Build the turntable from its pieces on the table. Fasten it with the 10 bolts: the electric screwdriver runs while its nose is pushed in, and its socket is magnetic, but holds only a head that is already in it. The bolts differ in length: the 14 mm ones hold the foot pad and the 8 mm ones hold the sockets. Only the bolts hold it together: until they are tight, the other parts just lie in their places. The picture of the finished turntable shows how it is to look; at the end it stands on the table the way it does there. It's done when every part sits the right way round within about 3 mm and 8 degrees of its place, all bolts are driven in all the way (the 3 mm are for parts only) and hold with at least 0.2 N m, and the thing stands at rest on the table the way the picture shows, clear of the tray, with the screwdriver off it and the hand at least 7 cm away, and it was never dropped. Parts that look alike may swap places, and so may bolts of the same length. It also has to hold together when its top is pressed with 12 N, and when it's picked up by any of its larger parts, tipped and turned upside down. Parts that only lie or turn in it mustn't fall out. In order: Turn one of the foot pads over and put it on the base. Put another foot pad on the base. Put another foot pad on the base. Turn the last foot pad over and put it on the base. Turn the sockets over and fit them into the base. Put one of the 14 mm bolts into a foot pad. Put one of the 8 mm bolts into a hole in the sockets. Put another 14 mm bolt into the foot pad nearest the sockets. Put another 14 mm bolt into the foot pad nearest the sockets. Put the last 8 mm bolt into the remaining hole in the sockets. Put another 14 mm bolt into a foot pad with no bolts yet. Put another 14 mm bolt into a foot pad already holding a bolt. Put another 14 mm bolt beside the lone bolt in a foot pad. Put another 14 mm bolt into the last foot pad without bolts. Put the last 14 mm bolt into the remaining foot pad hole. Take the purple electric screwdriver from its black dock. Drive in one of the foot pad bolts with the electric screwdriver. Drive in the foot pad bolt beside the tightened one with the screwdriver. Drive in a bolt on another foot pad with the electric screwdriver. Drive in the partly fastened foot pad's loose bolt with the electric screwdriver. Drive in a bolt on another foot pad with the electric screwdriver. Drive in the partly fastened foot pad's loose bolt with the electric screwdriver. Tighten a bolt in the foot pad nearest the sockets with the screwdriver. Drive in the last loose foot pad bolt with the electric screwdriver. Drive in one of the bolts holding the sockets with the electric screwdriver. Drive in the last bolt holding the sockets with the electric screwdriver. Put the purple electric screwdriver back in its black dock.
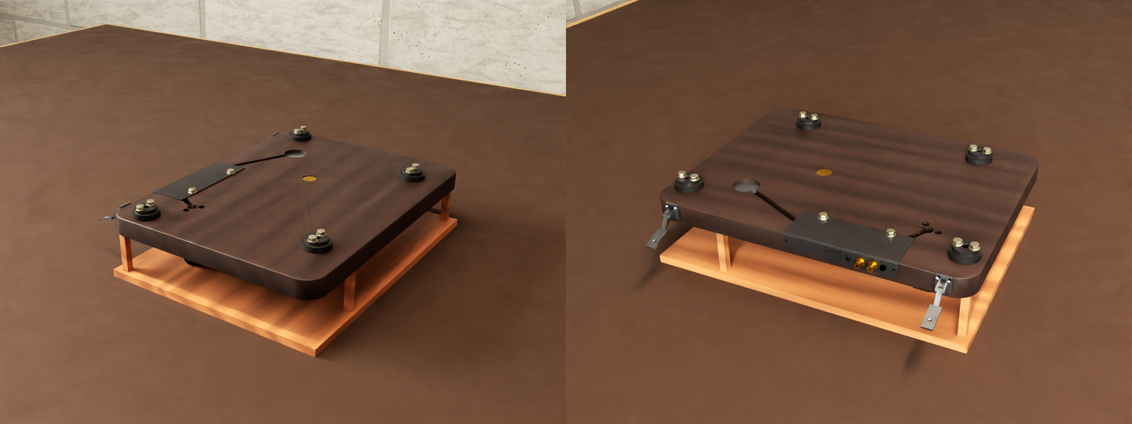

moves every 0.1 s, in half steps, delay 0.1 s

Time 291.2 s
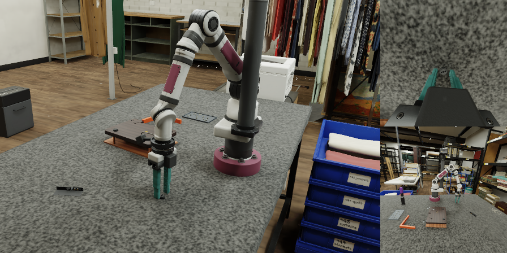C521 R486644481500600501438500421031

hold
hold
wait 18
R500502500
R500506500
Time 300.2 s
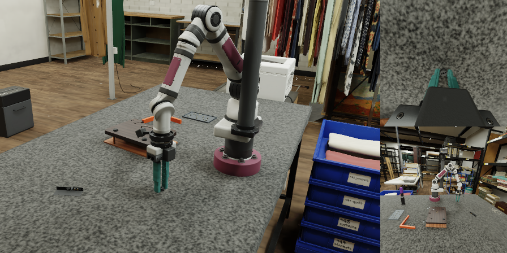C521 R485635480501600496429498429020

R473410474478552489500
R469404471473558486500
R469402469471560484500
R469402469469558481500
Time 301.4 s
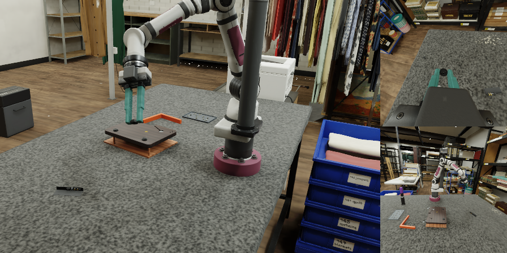C521 R467574462507569428408532522020

R471402472454526467500
R471400472452520467500
R471398472452516465500
R471398470452512465500
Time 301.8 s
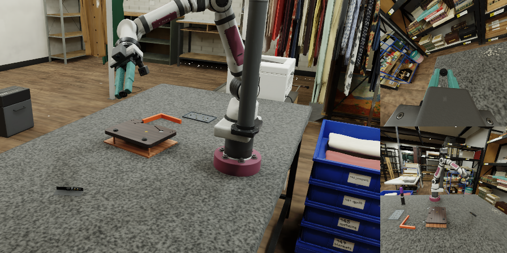C521 R461554456507541409422560521020

R469402471450508468500
R467404473450504468500
R468402475448500468500
R470408477453496473500
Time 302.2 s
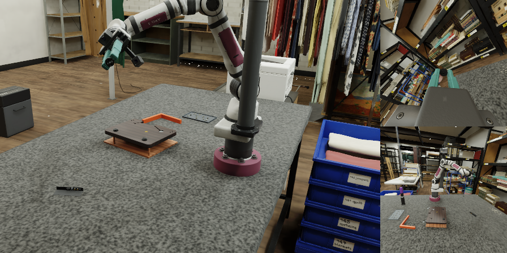C521 R455534451510507401439579499020

R474420478458494478500
R481442483467496485500
R488462490478498489500
R495482495489498494500
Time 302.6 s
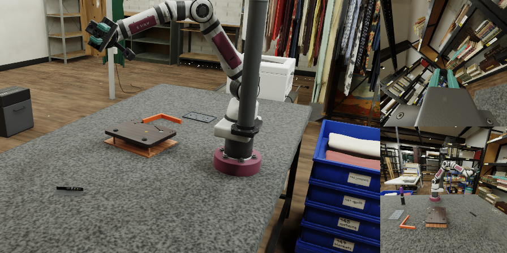C521 R451521447513483402449583479020

R498494498
hold
R500500500
hold
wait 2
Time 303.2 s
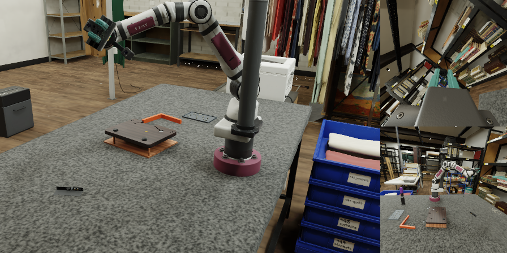C521 R451520447514481403450583477020

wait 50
R499502504502502500500
R498510512506504501500
R499520529512508500500
R500534549520512501500
R502544564529518503500
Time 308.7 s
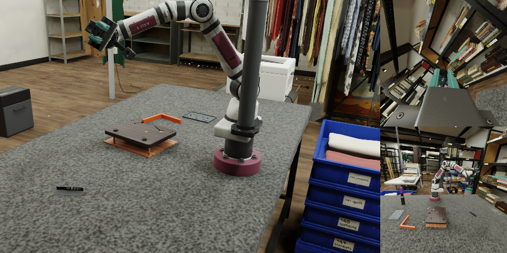C521 R451523451509487401449585484020

R505556578537520504500
R508564586539520504500
R508568590539520506500
R510568589541520505500
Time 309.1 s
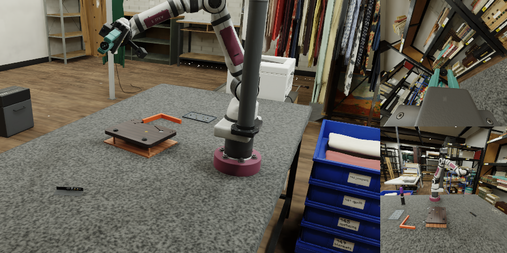C521 R452535468494511401446584512020

R511568591541520505500
R511566593541518505500
R513564593541516505500
R517566592541516503500
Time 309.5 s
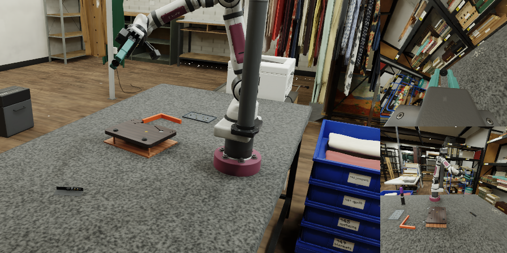C521 R454548487480537409447574542020

R519568594541514502500
R519572594541512502500
R519572590541512502500
R518572588540510500500
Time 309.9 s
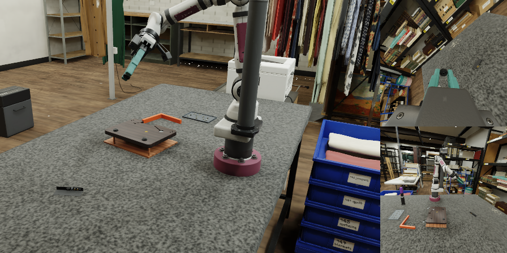C521 R458562506470558425450558565020

R521568590540508498500
R525568589540508496500
R527570589539506494500
R527570589539504492500
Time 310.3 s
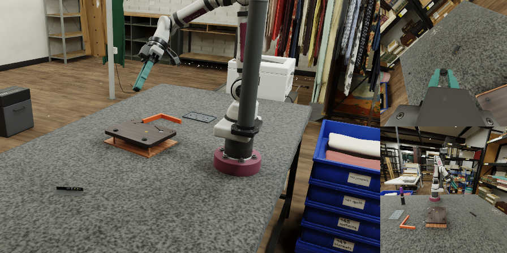C521 R463575522467574442455542579020

R527570591537502492500
R530570588535500490500
R532568586534498486500
R534568584534498484500
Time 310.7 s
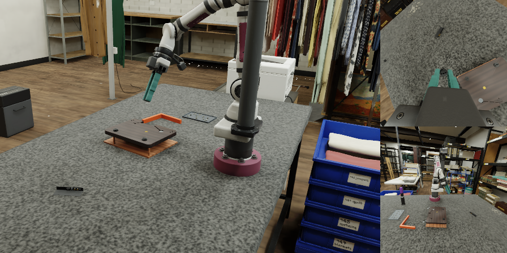C521 R469591543472589464457522588020

R534568584532496485500
R536568583530494485500
R536568583528492483500
R535570581525490482500
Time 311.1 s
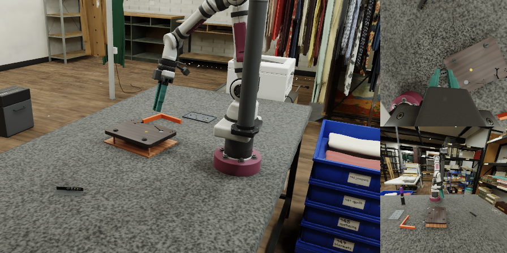C521 R477605560482597482455508589020

R538572583523490482500
R535570579522490484500
R531568568518490487500
R524564551512492488500
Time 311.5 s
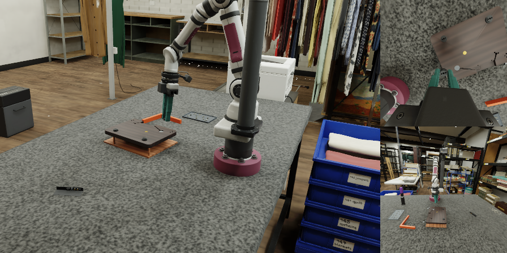C521 R483618574493600494450502587020

R518554534509494492500
R509540519
R504524510
R503512504
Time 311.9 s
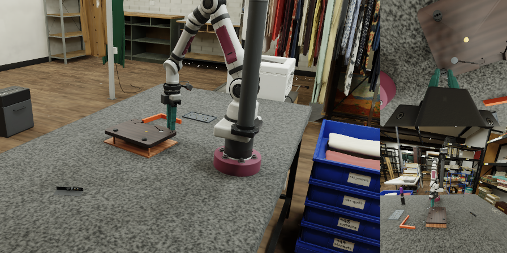C521 R487629582499600499446500584020

hold
R500502500
hold
hold
hold
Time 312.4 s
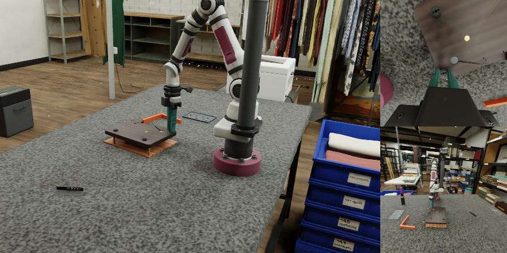C521 R487631582499600500446500584020

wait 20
R500502500
R500504498
R500506498
hold
R502502502
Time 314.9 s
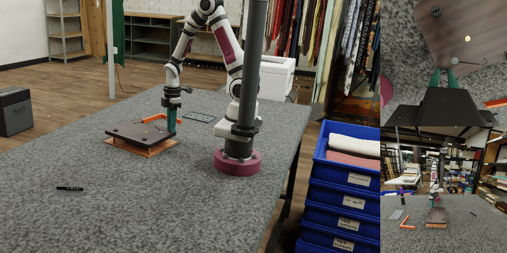C521 R487632582499600500447500584020

R500502502
R500502500
R500500498500500498515
R500500500500500498508
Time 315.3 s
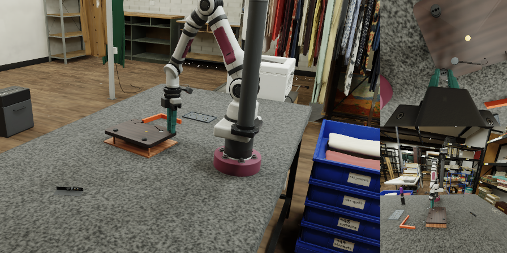C521 R487632582500600500446500584020

hold
R500500500
hold
hold
hold
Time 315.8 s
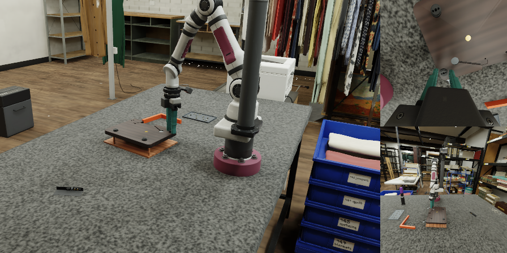C521 R487632582500600500447500584028

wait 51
R500498500
R500494500
R500486498
R499476494500502500500
R498470478496508501500
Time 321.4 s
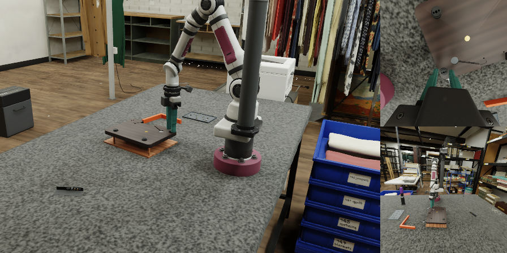C521 R487629582500600500447500585028

R497470458492514499505
R493474434489520498500
R490480414485526496500
R490488398481528495500
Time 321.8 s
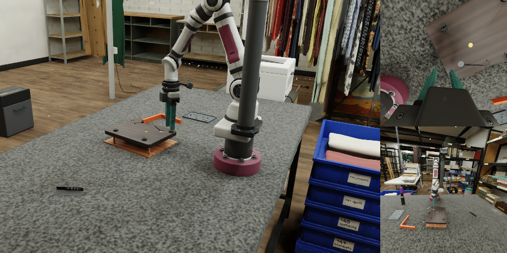C521 R486624572500600495457505590033

R492494388480530491500
R493496384480528489500
R495496383480526489500
R498500385480524487503
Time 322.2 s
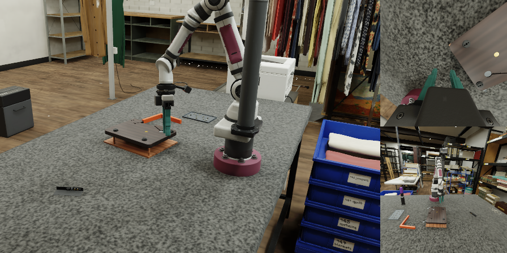C521 R484622546505598482479519596033

R500502387481522485500
R500502387481520483500
R502502388483520482497
R504504388485520480500
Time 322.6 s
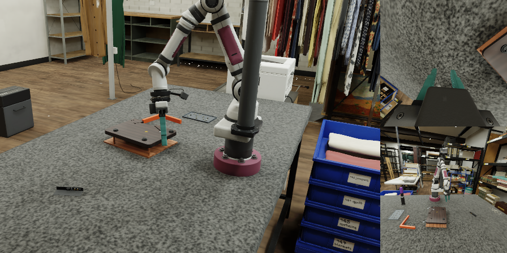C521 R485623523513595471496530595032

R506506388487518480500
R510508387486518478500
R512508387488518478500
R514506386490518477500
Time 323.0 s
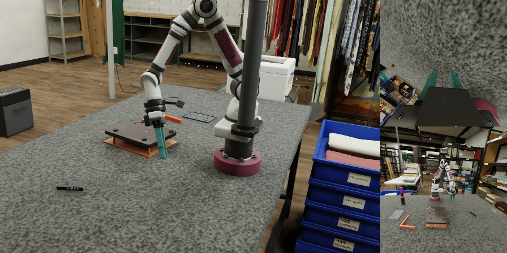C521 R486624502522590463511535593031

R516504386490518477500
R518506386492518477500
R521510389494518477500
R523512391494518477500
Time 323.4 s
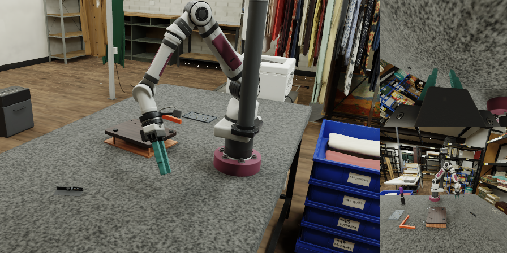C521 R490626476532584457530534589031

R527510390494518475500
R529510390494518475500
R531512390496518474500
R533512393498520474500
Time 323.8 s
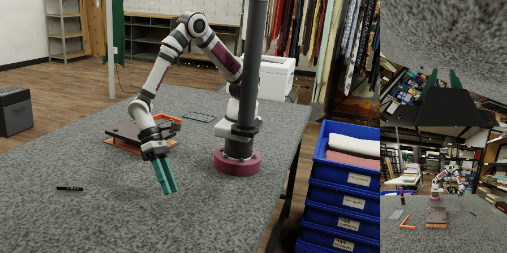C521 R496629454541577451546529584031

R538512395498520474500
R540514396498518472500
R542516398498518472500
R544516398498518472500
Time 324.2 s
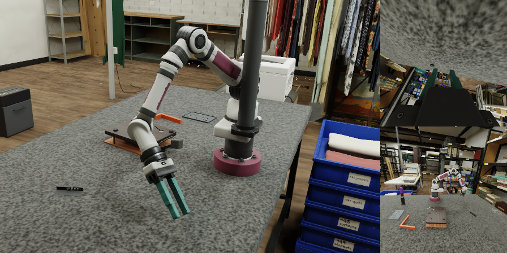C521 R504632432549568446561518577031

R547518399499518472500
R546522408499516472500
R542526418498516476500
R531528438499512482500
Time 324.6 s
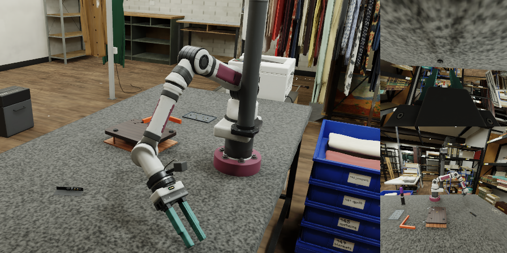C521 R514636413555558441571505571031

R520530458498508486500
R509526478499506492500
R501518492
hold
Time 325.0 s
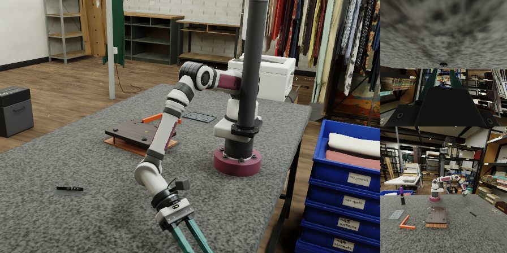C521 R516641407557555439573500568031

R500504500
R500502500
hold
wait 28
R498504500
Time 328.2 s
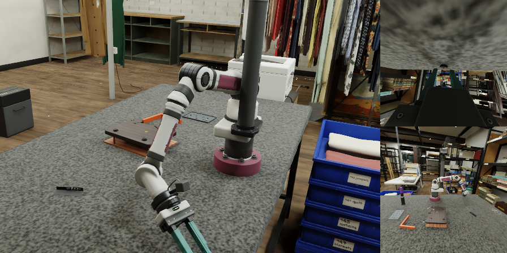C521 R516641407556555438574500568031

R498508500
R498510500
R498508500
R498508500
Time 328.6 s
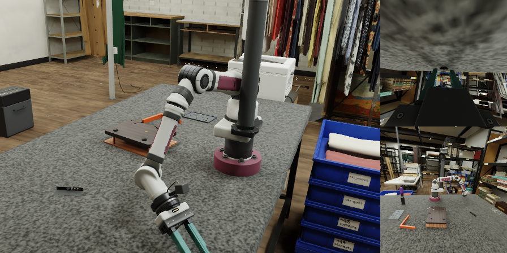C521 R516643407557555438574500568031

R500506500
hold
R500500500500500500497
hold
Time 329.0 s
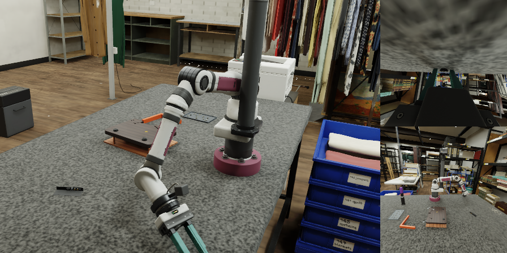C521 R516644407557555438574500568031

R500500500500500500497
hold
R500500502500500500497
hold
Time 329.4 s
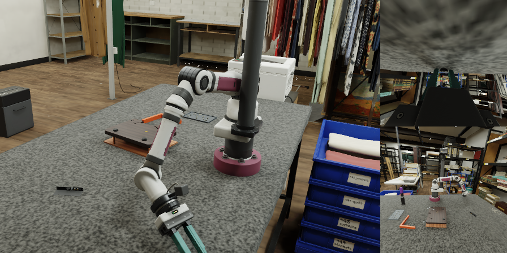C521 R516644408557555438574500568022

R500500500500500500497
hold
hold
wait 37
R500496500
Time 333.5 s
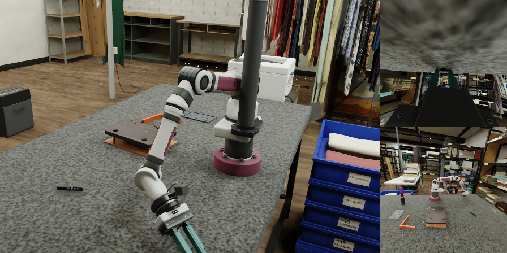C521 R516644408557555438574500568021

R498490502
R497478505502500500500
R490470512508500499500
R478468526516500499500
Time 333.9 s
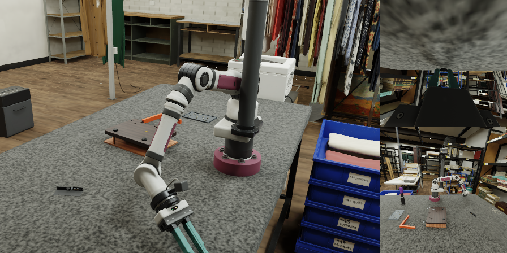C521 R515640409556556439574499567021

R464470542527502502500
R452476556537504504500
R440484568548508506500
R435492577552510510500
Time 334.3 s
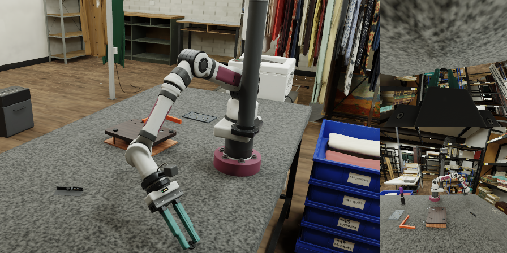C521 R507635418554568450576487564021

R434498584555512515500
R439502585556516519500
R439504587557518525500
R441506587557520529500
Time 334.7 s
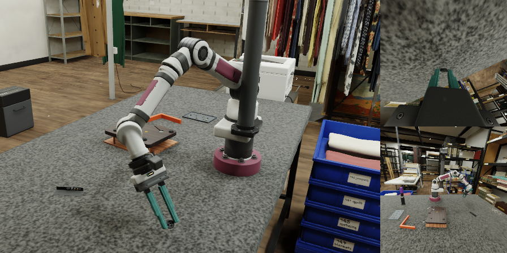C521 R493635437539590478585474545021

R441508588556520533500
R443508588555522538500
R445510584553522540500
R451514575547518539500
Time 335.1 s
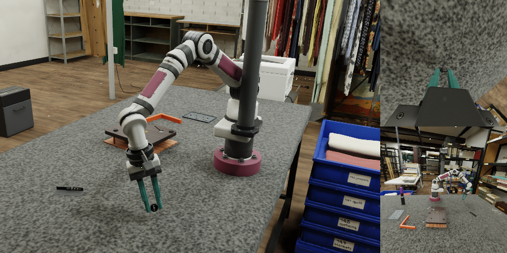C521 R482636453518598506595481524021

R460520565538514534500
R471524547527510526500
R482524529517506518500
R492518513510502511500
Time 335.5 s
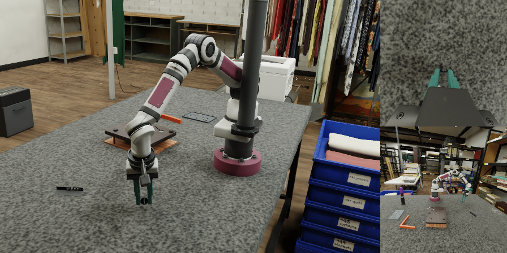C521 R474641466498596529599498512021

R499512504
hold
hold
hold
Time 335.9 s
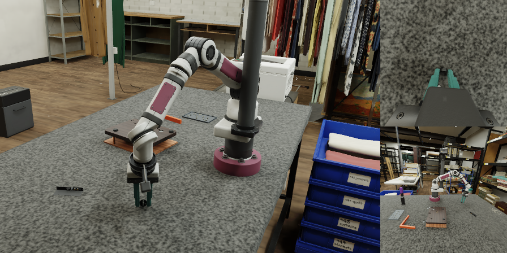C521 R474642466496595531599500512021

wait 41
R500502500
R500504498
R499506496498500498500
R501508494496502499500
R503506491492502499500
